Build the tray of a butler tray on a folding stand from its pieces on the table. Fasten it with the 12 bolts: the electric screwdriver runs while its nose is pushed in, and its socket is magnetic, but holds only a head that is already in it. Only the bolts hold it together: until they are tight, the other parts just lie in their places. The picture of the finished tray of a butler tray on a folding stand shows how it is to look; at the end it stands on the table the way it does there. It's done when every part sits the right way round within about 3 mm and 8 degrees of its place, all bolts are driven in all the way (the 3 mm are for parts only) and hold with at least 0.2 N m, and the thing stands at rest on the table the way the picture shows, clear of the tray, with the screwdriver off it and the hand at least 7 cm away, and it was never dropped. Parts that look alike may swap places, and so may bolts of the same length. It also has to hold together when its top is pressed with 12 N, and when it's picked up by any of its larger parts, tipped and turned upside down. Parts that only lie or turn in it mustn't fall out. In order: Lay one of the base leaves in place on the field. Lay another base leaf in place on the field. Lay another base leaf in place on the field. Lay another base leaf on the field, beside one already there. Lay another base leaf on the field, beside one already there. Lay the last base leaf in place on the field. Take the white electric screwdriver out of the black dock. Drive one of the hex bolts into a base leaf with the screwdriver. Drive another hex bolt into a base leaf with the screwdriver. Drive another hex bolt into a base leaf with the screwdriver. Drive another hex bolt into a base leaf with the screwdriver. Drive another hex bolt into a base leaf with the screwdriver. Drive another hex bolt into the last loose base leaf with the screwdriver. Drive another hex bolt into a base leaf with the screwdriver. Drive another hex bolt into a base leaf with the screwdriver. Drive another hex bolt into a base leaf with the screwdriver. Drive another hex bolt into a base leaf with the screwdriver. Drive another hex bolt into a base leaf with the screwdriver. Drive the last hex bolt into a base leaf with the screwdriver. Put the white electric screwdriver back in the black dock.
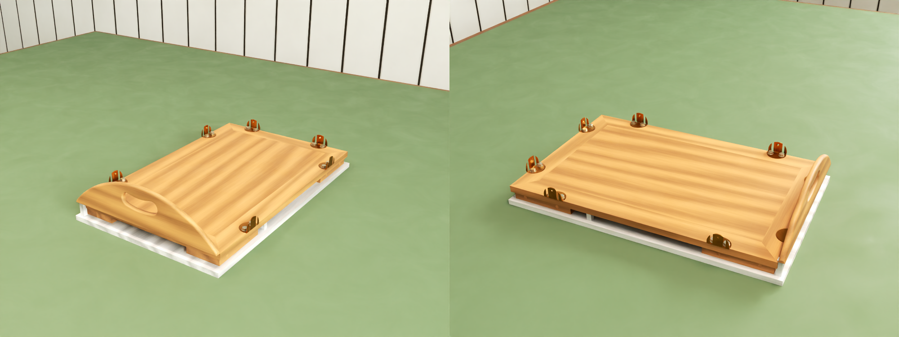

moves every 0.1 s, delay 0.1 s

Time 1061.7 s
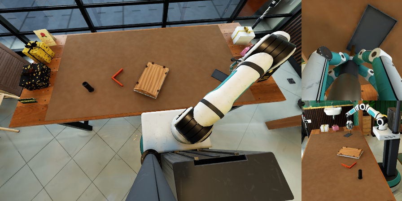C568 R666681378494599492590509542020t500478643i517494641m510512640r490513641l481493642e602574320

R498499502500502500500t499521487
R496499506500506500500t499521487
R495498509500509500500t499521487
R494498510500510500500t499521487
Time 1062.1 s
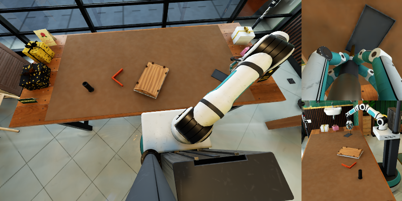C568 R665681380493599492593509536020t500478643i517494641m510512640r490513641l481493642e602575321

R494498510501510499500t499521487
R495498509501510499500t499521487
R495498509500510500500t499521487
R494498509500510500500t499521486m489485487
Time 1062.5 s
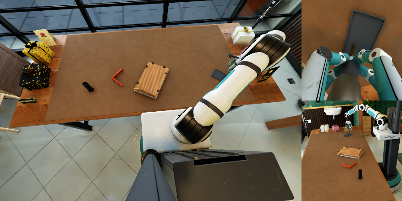C568 R663681384493600493597508522020t500478643i517494641m510512640r490513641l481493642e601577323

R494498509500509500500t499521486
R494498509500509500500t499521486
R494498509501510500500t499521487
R494498510501510500500t499521487
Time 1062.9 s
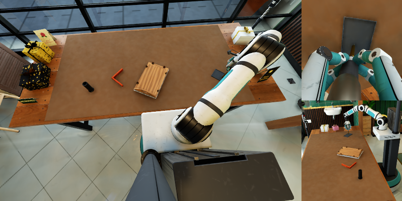C568 R661681389492599494599509507020t500478643i517494641m510512640r490513641l481493642e600578325

R495498510500510500500t499521487
R495499510500510500500t499521486
R495499510501509500500t499521486
R495499510500509500500t499521486l525504483
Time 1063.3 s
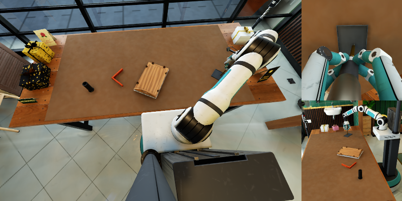C568 R659681394491599495599509492020t500478643i517494641m510512640r490513641l481493642e600581327

R495500510500510500500t499521486
R495500510500510500500t499521486
R494500509501509500500t499521487
R494500509501509500500t499521487
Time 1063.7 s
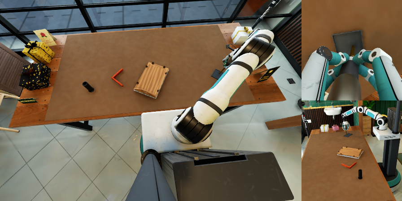C568 R657681399490599496597508478020t500478643i517494641m509512640r490513641l481493642e599584329

R494499509500510500500t499521486
R494499509500510500500t499521486
R495499508501509500500t499521486
R495498509501509500500t499521486r511482486
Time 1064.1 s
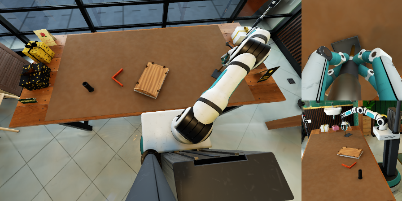C568 R655681403490599498592508462020t500478643i517494641m509512640r490513641l481493642e598585330

R496498508500507500500t499521486
R497498506t499521486
R499499504t499521486
R499499503t499521486
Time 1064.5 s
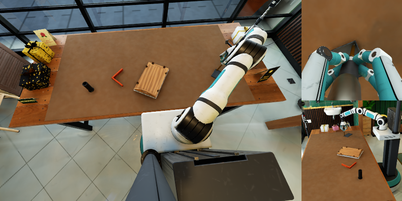C568 R654681406490599498590508457020t500478643i517494641m509512640r490513641l481493642e598588332

R499499502t499521486
Rt499521486
R499498500t499521486
R499496499t499521486
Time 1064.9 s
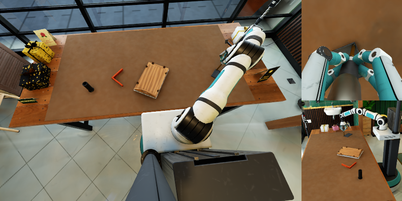C568 R654681407490599498590508457020t500478643i516494641m509512640r489513641l481493642e598589332

R500493499t499521486
R500490498501500500500t499521486
R504492493505501504500t499521486
R510496486510502510500t499521486
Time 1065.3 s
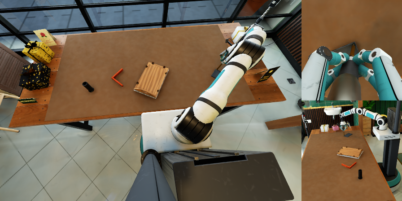C568 R654679407489599500590510457020t500478643i517494641m509512640r490513641l481493642e599587330

R514500481514503513500t499521486l525505483
R514503479516503514500t499521486
R511505479517504514500t499521486
R509506479518505513500t499521486
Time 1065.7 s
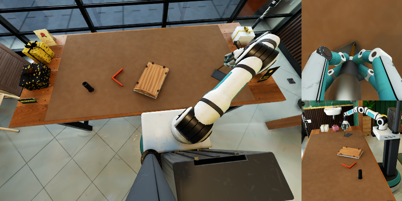C568 R659680400471593521583535458020t500478643i517494641m509512640r490513641l481493642e607585321

R508507478518507512500t499521486
R506509477518508511500t499521486
R503511478518509510500t499521486
R500512479517510509500t499521486
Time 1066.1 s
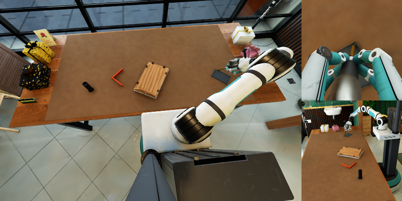C568 R662684392460578548571560462020t500478643i517494641m509512640r490513641l481493642e614584311

R498512480516512508500t499521486
R497512481515513507500t499521486
R494510483513513506500t499521486
R491509484512514504500t499521486
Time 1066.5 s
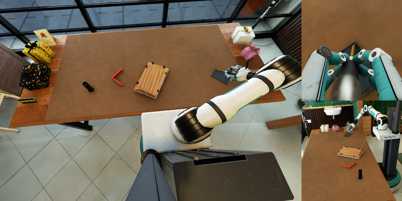C568 R661689385463559572556576467020t500478643i517494641m509512640r490513641l481493642e618583304

R488507486511515502500t499521486
R486505489509515501500t499521486
R490503492506510501500t499521486
Rt499521486
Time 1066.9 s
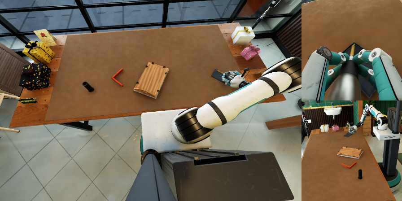C568 R657692380479546586547582468020t500478643i516494641m509512640r489513641l481493642e618580301

Rt499521486
Rt499521486
Rt499521486
Rt499521486
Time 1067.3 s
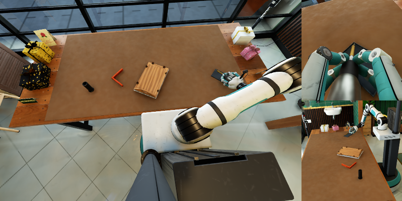C568 R656693380479545587546583469020t500478643i517494641m509512640r490513641l481493642e618580301

Rt499521486
Rt499521486
Rt499521486
Rt499521486
Rt499521486
Rt499521486
Rt499521486
Rt499521486
Rt499521486
Rt499521486
Rt499521486
Rt499521486
Rt499521486
Rt499521486
Rt499521486r512482486
Rt499521487
Rt499521487
Rt499521487i478506485
Rt499521487
Rt499521487
Rt499521487
Rt499521487
Rt499521487
Rt499521487
Rt499521487
Rt499521487
Rt499521487
Rt499521487
Rt499521487
R500499500t499521487
R501500502499499500500t499521487
R502502503499497500500t499521487
R503503504500497500500t499521487
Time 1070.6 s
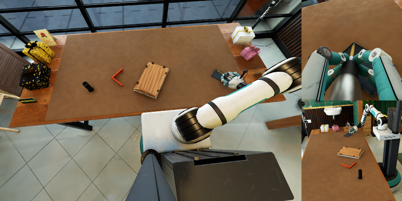C568 R657693381478545587546583468020t500479643i517494641m509512640r490513641l481493642e618581302

R503503504500497501500t499521487
R501502503t499521487
R499501502t499521487
Rt499521487
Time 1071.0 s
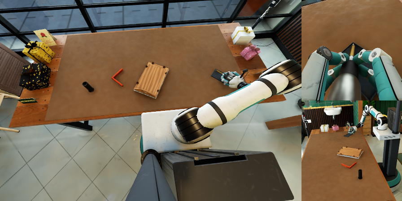C568 R658695382475545586547583470020t500478643i517494641m510512640r490513641l481493642e619585303

Rt499521487
Rt499521487
Rt499521487
Rt499521487
Rt499521487
Rt499521487
Rt499521487
Rt499521487
Rt499521487
Rt499521487
Rt499521487
Rt499521487
Rt499521487
Rt499521487
R499500500t499521487
R499501502t499521487
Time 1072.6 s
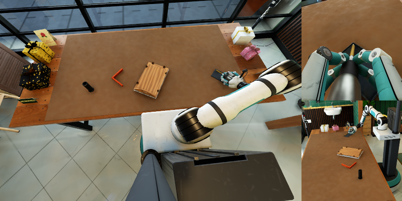C568 R658695383475544586547583470020t500478643i517494641m510512640r490513641l482493642e619585303

R499501503t499521487
R498500503t499521487
R498500502t499521487
R498500501499501500500t499521487
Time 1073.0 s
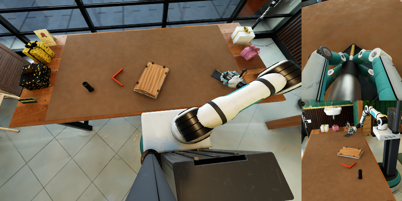C568 R658696384475544586546584471020t500478643i517494641m510512640r490513641l481493642e619586304

R498500500497505507500t499521487
R498500500495510516500t499521487l525504484
R498500500494512521500t499521487
R498500499494512521500t499521487
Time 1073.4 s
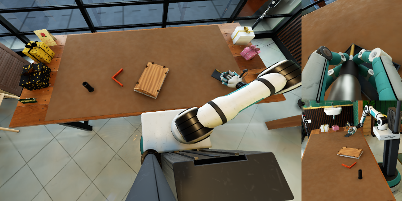C568 R657696384476543587524590463020t500478643i517494641m510512640r490513642l481493642e619586304

R499500499495513521500t499521486
R499500500495512520500t499521486
R499499500496508513500t499521486r512481485
Rt499520487
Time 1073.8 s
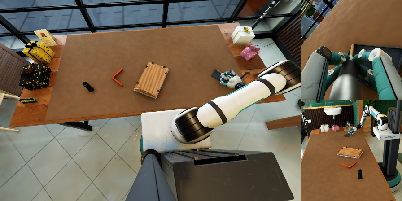C568 R657696384478541589493590457020t500479643i516494641m509512640r489513642l481493642e619586304

R500498501t499520487
R500496501t499520487
R499496501t499520487
R499495500t499520487
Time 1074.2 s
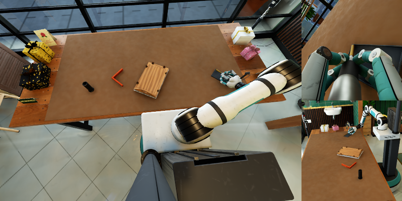C568 R657695384478542588492589456020t500479643i516494641m509512640r489513642l481493642e619585303

R500495498t499520487
R501495495t499520487
R501496492t499520487m490484487
R501497490t499520487
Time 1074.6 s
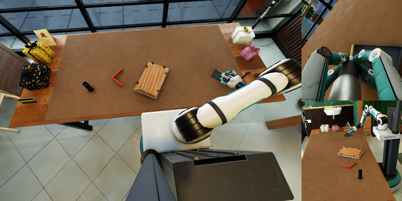C568 R657694383479542588492589456020t500479643i516494641m509512640r489513642l481493642e619583302

R501497491t499520487
R501496492t499520487l525505483
Rt499520487
Rt499520487
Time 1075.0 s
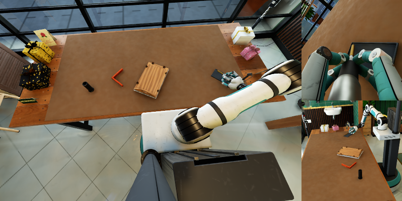C568 R658693380479542588492589456020t500479643i516494641m510512640r490513642l481494642e619582301

Rt499520487
Rt499520487
Rt499520487
Rt499520487
Rt499520487
Rt499520487
Rt499520487m489484487r512481484
Rt499520487
Rt499520487
Rt499520487
Rt499520487
Rt499520487
Rt499520487
Rt499520487
Rt499520487
Rt499520487
Rt499520487
Rt499520487
Rt499520487
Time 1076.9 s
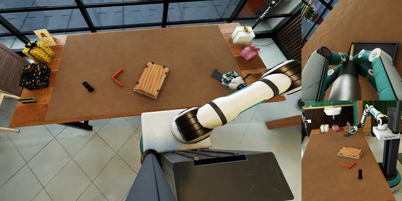C568 R658693380479542588492589456020t500479643i516494641m509512640r490513642l481494642e619582301

Rt499520487
Rt499520487
Rt499520487
Rt499520487
Rt499520487
Rt499520487
Rt499520487
Rt499520488
Rt499520488
Rt499520488
Rt499520488i479505486
Rt499520488
Rt499520488
Rt499520487
Rt499520487
Rt499520488
Rt499520488
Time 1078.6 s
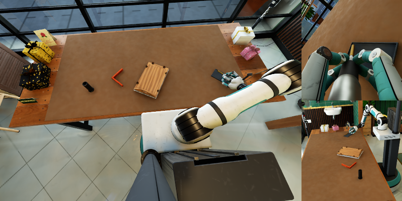C568 R658693380479542588492589456020t500479643i516494641m509512640r490513642l481494642e619582301

Rt499520488
Rt499520488
R498490499500500499500t499520488
R497478499t499520488
R489469498500495494500t499520488
R477467497499488488500t499520488
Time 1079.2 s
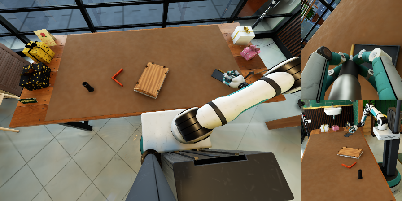C568 R655684379477544587501589455020t500479643i516494641m510512640r490513642l481494642e616575300

R466471498497482484500t499520488
R459479498497478481500t499520488
R458485498498476481500t499520488
R458488499498475482500t499520488
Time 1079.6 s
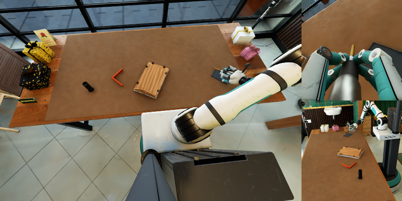C568 R640677379466553577534584457020t500479643i516494641m509512640r490513642l481494642e607562301

R457490500498473481500t499520488
R456492500499472481500t498520487r513480483
R455492502500471483500t498520487
R455491503501471483500t498520487
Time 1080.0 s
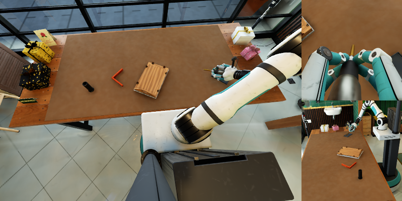C568 R620674379454566560570568478020t500479643i516494641m509512640r490513642l481494642e597553304

R455491503502470484500t498520488l525505484
R455492502503470485500t498520488
R457493503503470485500t498520487
R459493504504470486500t498520487
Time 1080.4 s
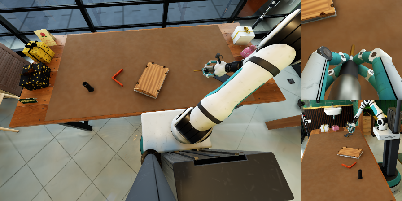C568 R601671380449576540586549516020t500479643i516494641m509512640r490513642l481494642e586547307

R459492505504470487500t498520487
R458492505504470487500t498520487
R457494504505469488500t498520488
R457496503505469489500t498520488
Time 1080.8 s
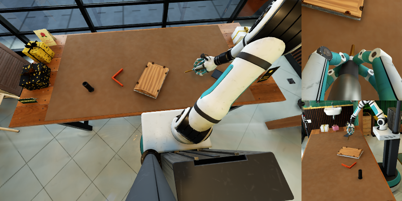C568 R583669382450584522576530558020t500479643i516494641m509512640r490513642l481494642e574543310

R456496502505469489500t498520488
R455494501506469490500t498520487
R454493501506469491500t498520487
R455494500506469491500t498520487
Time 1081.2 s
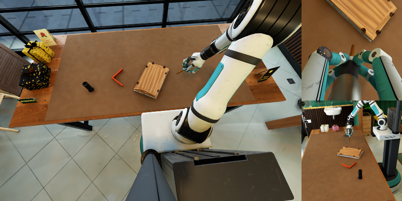C568 R563668382457590507544514589020t500479643i516494641m509512640r490513642l481494642e563539311

R456495499506468492500t498520487
R456495500506468492500t498520487
R456495500506469493500t498520487
R456495498506469493500t498520487
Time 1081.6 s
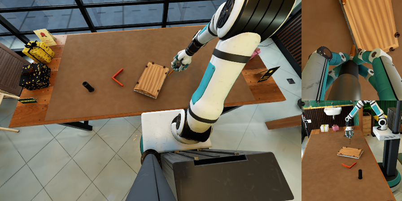C568 R544667382468595497498502600020t500479643i516494641m509512640r490513642l481494642e552537311

R457496495506468494500t498520487
R457495494506468494500t498520488
R457494494506468494500t498520488
R456494493506468494500t498520488
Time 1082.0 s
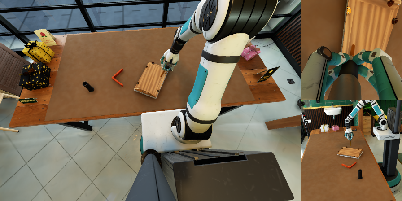C568 R525666380480598493451496587020t500479643i516494641m510512640r490513642l481494642e542536309

R456495493506468495500t498520488
R456497493506468495500t498520488
R457497493506468495500t498520487
R457497492506468496500t498520487
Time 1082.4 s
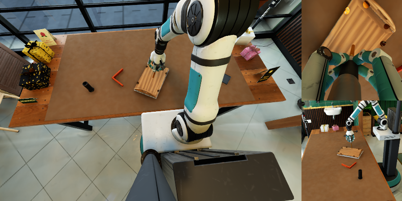C568 R504665378493600496412496547020t500479643i516494641m510512640r490513642l481494643e533536307

R456497490506468496500t498520488
R456498488506468495500t498520488
R457500488506469495500t498520488
R458502489505470496500t498520487l525505483
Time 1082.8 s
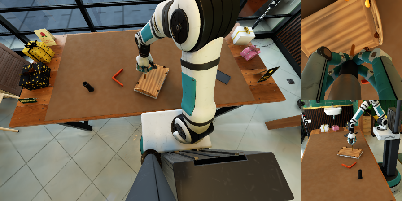C568 R487665374501600503400500506020t500479643i516494641m510512640r490513642l481494643e524536304

R465504490504474496500t498520487
R474505493503481497500t498520488
R485506496501489498500t498520488
R494508499499495499500t498520488
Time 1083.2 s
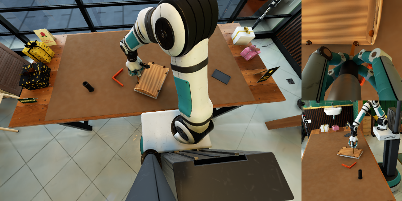C568 R475668371505600507403506477020t500479643i516494641m510512640r490513642l481494642e518538304

R499505500t498520488
Rt498520488
Rt498520487
Rt498520487
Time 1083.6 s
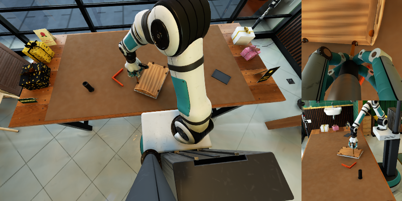C568 R474670371505600506403506475020t500479643i516494641m510512640r490513642l481494642e517539306

Rt498520488
Rt498519488
Rt498519488
Rt498520488
Rt498520488
Rt498520488
Rt498519487r513480482
Rt498519487
Rt498519488
Rt498519488i480505487
Rt498519488
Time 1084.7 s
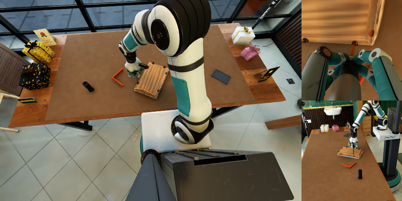C568 R474670371505600506403506475020t500479643i516494641m510512640r490513641l481494642e517539306

Rt498519488
Rt498519488
Rt498519488
Rt498519488
Rt498519488
R501499499t498519488
R503502500t498519488
R504505500t498519488
R503506500t498519488
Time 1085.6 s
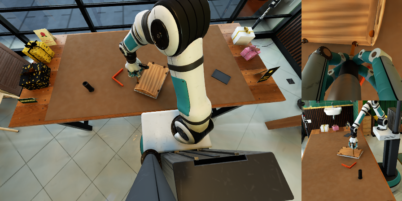C568 R475671372505600506403506475020t500479643i516494641m510512640r490513641l481494642e516540306

R501505499t498519488
R500503499t498519488r513479482
R500502499t498519488
Rt498519488
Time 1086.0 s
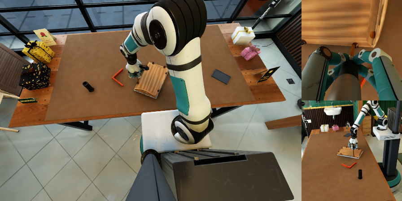C568 R475674372505600506403506475020t500479643i516494641m510512640r490513641l481494642e515541308

R501499499t498519488
R501499499t498519488
Rt498519488
R500499499t498519488
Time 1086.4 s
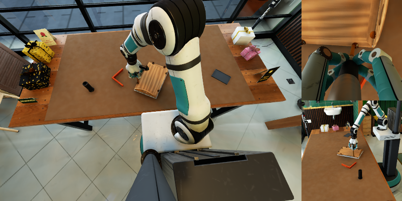C568 R475674372505600506403506475020t500479643i516494641m510512640r490513641l481494642e515541308

Rt498519488l525504483
R501499500t498519488
R501500500t498519488
Rt498519488
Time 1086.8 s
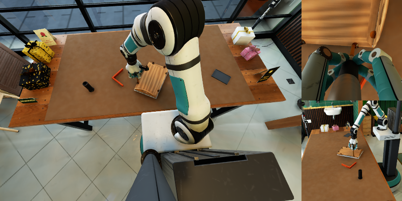C568 R475675372505600506403506475020t500479643i517494641m510512640r490513641l481493642e515541308

Rt498519488
Rt498519488
Rt498519488
Rt498519488l525505483
Rt498519488
Rt498519488
Rt498519488
Rt498519488i480506487
Rt498519488
Rt498519488
Rt498519488
Rt498519488
Rt498519488
R501499499t498519489
R501500499t498519489
R501503499t498519488
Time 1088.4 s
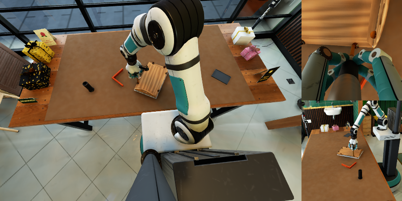C568 R475676372505600506403506475020t500478643i517494641m510512640r490513641l481493642e515542308

R501506499t498519488
R501507499t498519488
Rt498519488
Rt498519488
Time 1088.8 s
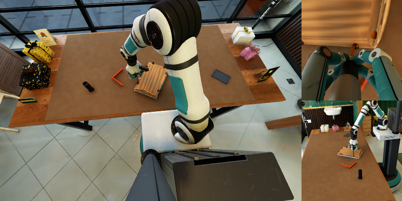C568 R474677372505600506403506475020t500479643i517494641m510512640r490513641l482494642e514543310

Rt498519488
Rt498519488
Rt498519488
R501504499t498519488
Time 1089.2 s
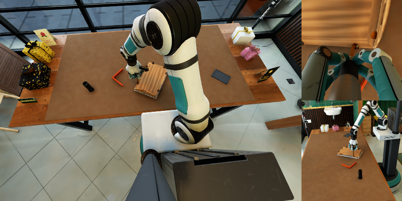C568 R474677372505600506403506475020t500479643i517494641m510512640r490513641l482494642e514543310

Rt498519488
Rt498519488
R502504499t498519488
Rt498519488
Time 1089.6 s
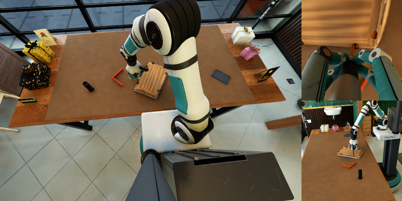C568 R474677372505600506403506475020t500479643i517494641m510512640r490513641l482494642e514543310

Rt498519488
Rt498519489m488485487
Rt498519489
Rt498519489
